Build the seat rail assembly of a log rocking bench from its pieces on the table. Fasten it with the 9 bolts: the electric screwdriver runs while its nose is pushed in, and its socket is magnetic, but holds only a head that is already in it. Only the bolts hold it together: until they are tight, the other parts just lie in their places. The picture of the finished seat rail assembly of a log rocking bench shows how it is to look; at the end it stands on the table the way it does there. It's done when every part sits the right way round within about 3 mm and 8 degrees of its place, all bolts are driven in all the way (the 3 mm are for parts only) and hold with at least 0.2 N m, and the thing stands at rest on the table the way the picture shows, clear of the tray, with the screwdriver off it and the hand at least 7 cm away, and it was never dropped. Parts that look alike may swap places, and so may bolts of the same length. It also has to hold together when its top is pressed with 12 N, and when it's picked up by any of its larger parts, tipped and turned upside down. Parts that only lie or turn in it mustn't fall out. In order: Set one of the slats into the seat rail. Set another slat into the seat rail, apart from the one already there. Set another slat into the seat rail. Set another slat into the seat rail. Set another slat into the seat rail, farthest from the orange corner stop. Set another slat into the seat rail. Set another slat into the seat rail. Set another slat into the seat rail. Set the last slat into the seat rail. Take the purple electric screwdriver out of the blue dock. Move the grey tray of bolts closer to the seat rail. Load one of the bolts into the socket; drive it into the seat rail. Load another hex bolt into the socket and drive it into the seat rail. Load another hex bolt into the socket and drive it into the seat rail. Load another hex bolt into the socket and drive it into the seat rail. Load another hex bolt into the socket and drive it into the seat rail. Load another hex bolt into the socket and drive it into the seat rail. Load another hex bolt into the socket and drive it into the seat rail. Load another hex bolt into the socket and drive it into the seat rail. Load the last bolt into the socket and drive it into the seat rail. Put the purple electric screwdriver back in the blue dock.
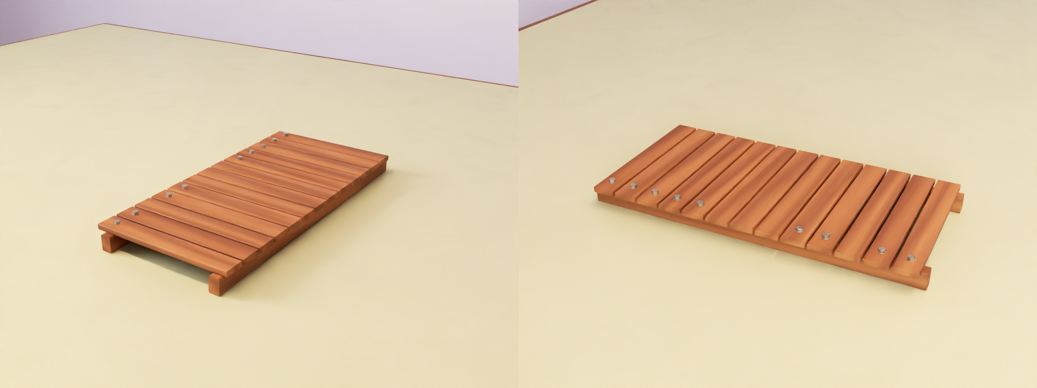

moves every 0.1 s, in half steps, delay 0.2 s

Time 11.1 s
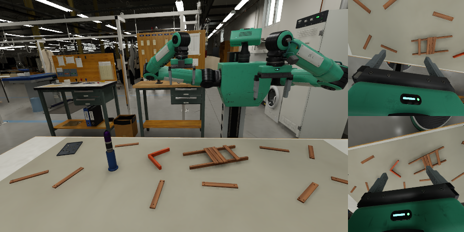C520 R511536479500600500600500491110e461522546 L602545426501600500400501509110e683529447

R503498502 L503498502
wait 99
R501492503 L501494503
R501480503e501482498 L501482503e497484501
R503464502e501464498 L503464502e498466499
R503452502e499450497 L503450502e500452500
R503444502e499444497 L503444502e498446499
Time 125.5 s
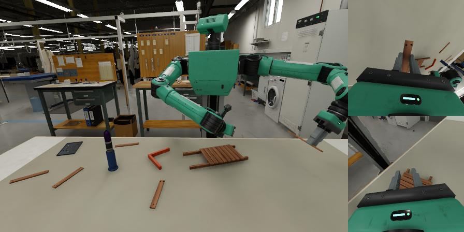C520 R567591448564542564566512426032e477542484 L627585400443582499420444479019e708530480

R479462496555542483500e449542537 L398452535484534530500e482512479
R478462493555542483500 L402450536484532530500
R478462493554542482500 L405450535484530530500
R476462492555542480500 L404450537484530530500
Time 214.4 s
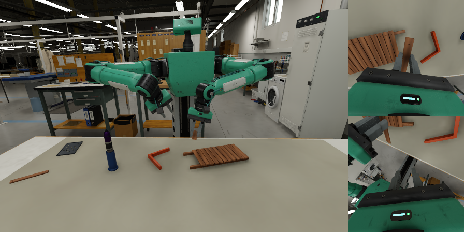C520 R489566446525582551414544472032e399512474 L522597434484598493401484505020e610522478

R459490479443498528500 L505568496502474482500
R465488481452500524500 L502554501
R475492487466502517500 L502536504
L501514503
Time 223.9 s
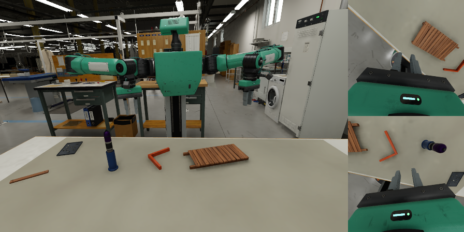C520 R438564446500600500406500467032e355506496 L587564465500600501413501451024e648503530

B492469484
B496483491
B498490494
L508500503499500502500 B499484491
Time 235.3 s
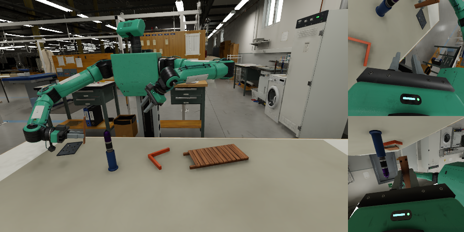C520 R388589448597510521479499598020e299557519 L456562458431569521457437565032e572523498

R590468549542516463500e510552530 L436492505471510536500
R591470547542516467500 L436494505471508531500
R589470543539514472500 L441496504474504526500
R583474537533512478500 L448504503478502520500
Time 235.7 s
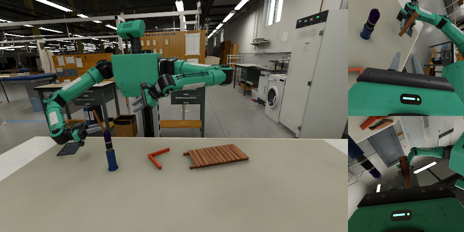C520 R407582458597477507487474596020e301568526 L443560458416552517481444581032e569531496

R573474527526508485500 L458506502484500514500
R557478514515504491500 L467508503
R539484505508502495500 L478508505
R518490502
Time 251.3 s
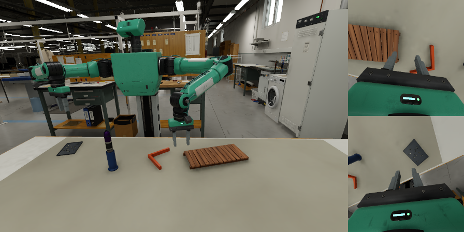C520 R350564468500600500409500542033e282518532 L501598429501600495401500489052e565514491

L401456497502516501500
L402456495500516500500e432480453
L403456496500518500500
L405456498502520501500
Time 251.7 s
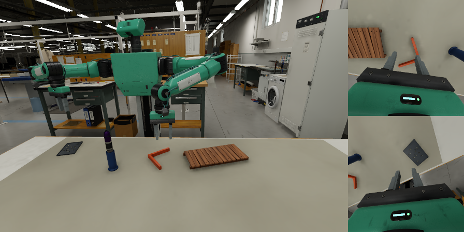C520 R350564468500600500409500542033e282518532 L480589428500600495400500501052e553510481

L403454496502520501500e424482460
L402454498503518499500
L405454498503518499500
L404456495502518501500
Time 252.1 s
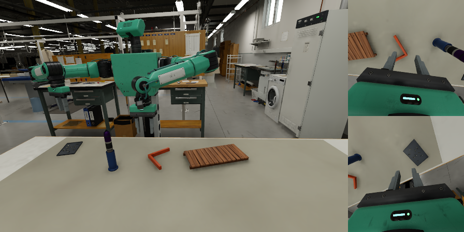C520 R350564468500600500409500542033e282518532 L462581427500600496401500513052e541507475

L404456495502516501500e410484475
Re502502497 L406456496501516498500
L412462497501514498500e412488483
Re502494497 L418470499500512500500
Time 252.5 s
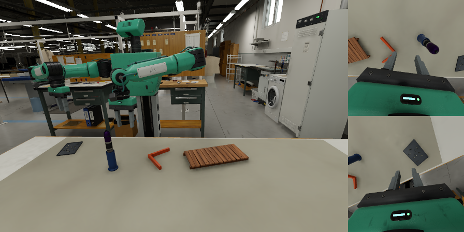C520 R350565468500600500409500542033e282519532 L439571425500600499404500527052e519502468

L448502501e443516490
Re502494497 L472516499500504500500
L492526502e483524497
Re502492497
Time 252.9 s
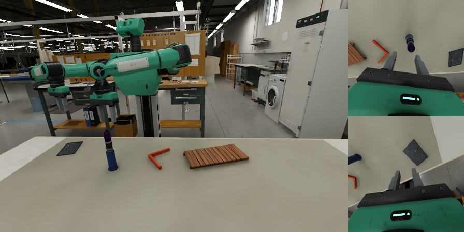C520 R349564468500600499409501542033e282519532 L424566425501600499406501534052e508500466

Le498512499
L502494501499500502500
hold
hold
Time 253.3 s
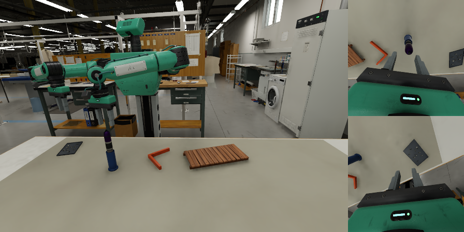C520 R350565468500600500409500542033e282519532 L423570425501600500406501535052e506503465

hold
hold
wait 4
L498514503
L491534506
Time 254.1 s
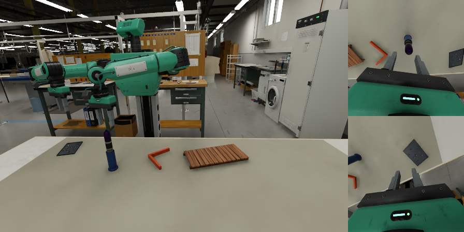C520 R350564468500600500409500542033e282519532 L423570425501600500406501535052e506503465

L489558507
L491574506
L495578504499500502500e486542496
L500574504
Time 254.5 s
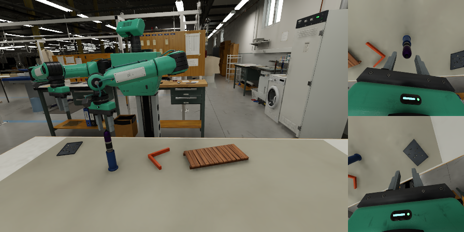C520 R350564468500600500409500542033e282519532 L421581426501600500406501535052e504510464

L501558503
L501544503
L503524502
L503508502
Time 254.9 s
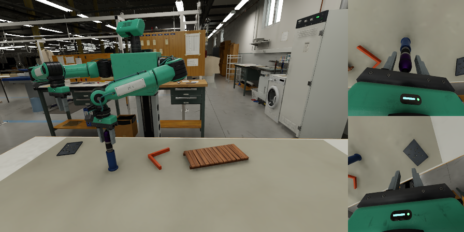C520 R350564468500600500409500542033e282519532 L420594426500600500406500535052e503517464

hold
hold
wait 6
L502498501500500500460
L502498501500500500460
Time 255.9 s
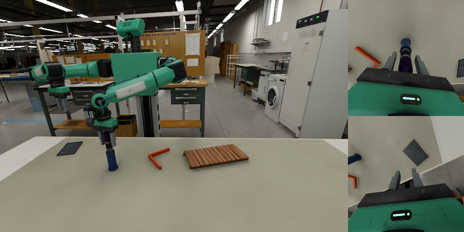C520 R350564468500600500409500542033e282519532 L420596426500600500406500535052e503517464

L501498503500500500460
L501498503499500502471
hold
hold
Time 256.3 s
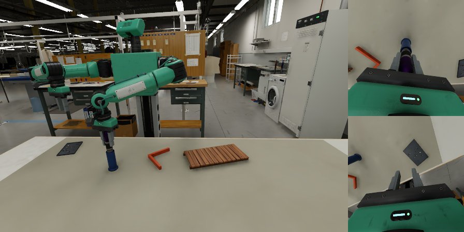C520 R350564468500600500409500542033e282519532 L420596426500600499406501535029e503517464

hold
hold
L501498503502500501500
hold
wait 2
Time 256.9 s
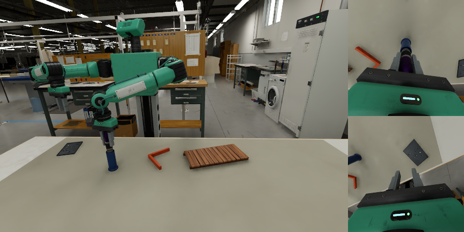C520 R350564468500600500409500542033e282519532 L420596426500600500406500535029e503517464

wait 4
L501492503
L500484504
L500466504
L502450504e500472500
L504434500
L503420499
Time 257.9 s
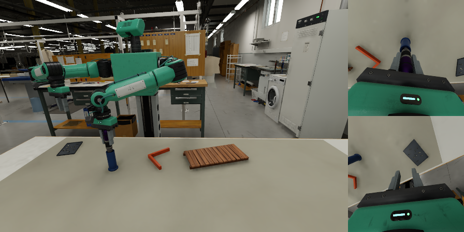C520 R349564468500600500409500542033e282519532 L420591426500600500406500535029e503514464

L503416499
L502412501e498456503
L501420503
L501430503
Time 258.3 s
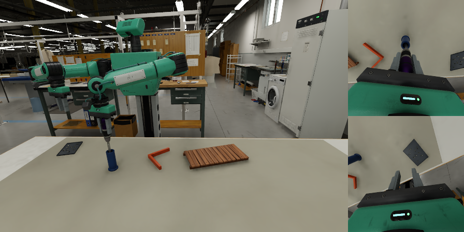C520 R350564468500600500409500542033e282519532 L420575426500600500406500534029e505505465

L503446502
L504460500
L503478502
hold
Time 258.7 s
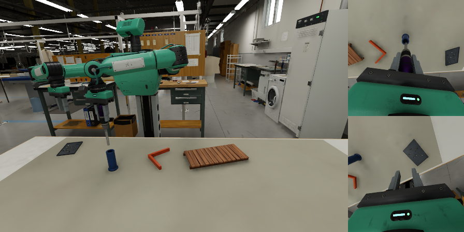C520 R350564468500600500409500542033e282519532 L420562426500600500406500535029e505500465

hold
hold
hold
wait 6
R500504504500498500500
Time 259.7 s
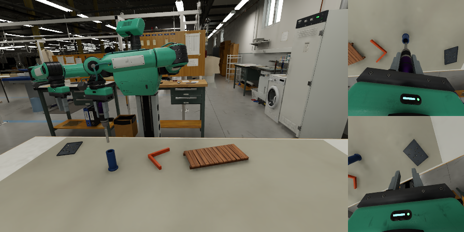C520 R350564468500600500409500542033e282519532 L420561426500600500406500535029e505499465

R495522508500494500500
R490544513500486500500
R485562517500478500500
R482574522500470500540
R480584525500462500540
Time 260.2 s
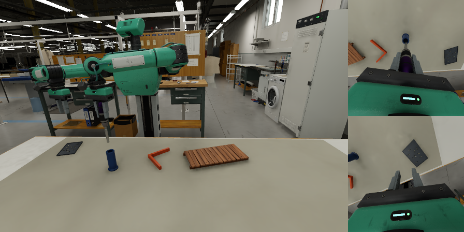C520 R348571470501600500407501536033e281522536 L420561426500600500406500535029e505499465

R477592526500456500540
R475594525500454500540
R478590524499456502534
R483584520499464502500
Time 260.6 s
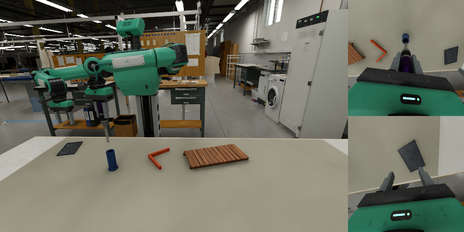C520 R343590475501600500400501508087e278527542 L420561426500600500406500534029e505499465

R489572514500472500500
R495556508500484500500
R500538504498494499500
R502518501
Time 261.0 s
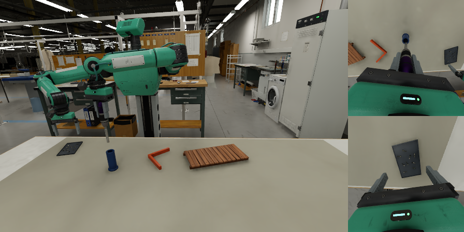C520 R339607478500600501401500483110e278531545 L420561426500600500406500534029e505499465

R502502501499500502500
hold
hold
hold
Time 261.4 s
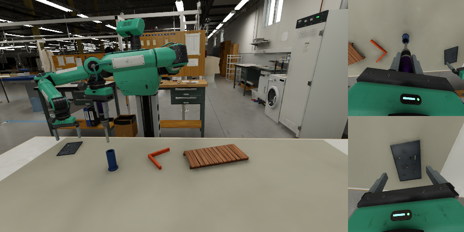C520 R339611478500600500402500481110e278532545 L420561426500600500406500534029e505499465

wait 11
R501504503
R498518503e501500494
R496534502
R493546503500502500500
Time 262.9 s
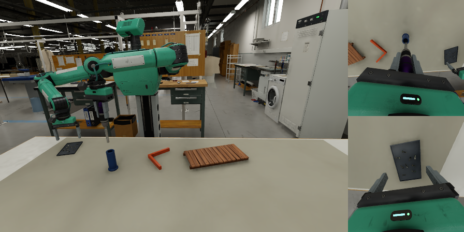C520 R339612478500600500402500482110e278532544 L420561426500600500406500535029e505500465

R495552504
R498546503498502499500
R501538503
R501526503
